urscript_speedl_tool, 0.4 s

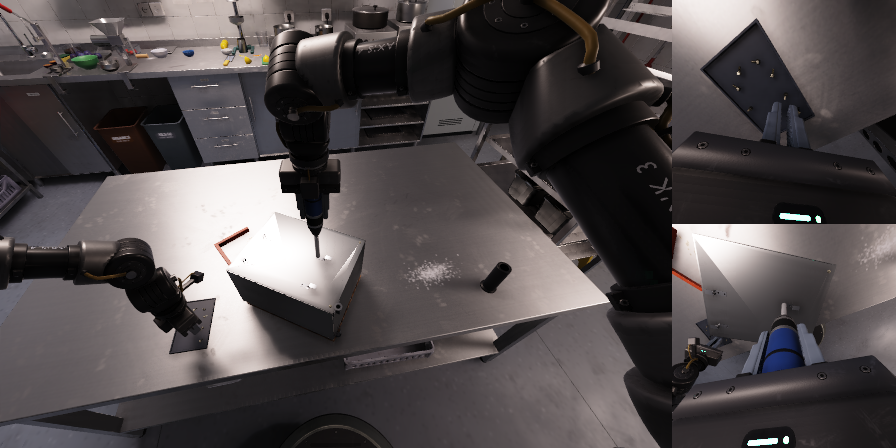R -47 388 398, 0 100 0, 100 0 1, 37. L -386 697 269, 0 100 0, 80 0 -61, 9. Base. Camera 1497, 0 73 68, 100 0 0

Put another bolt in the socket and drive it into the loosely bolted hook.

speedl(in_tool([-0.001, 0.002, -0.083, 0.00, 0.00, 0.00]), a=5) # right
rq_move(254) # right
speedl(in_tool([0.000, -0.002, 0.042, 0.00, 0.00, 0.00]), a=5) # left
rq_move(233) # left
set_base([0.000, 0.000, 0.000])
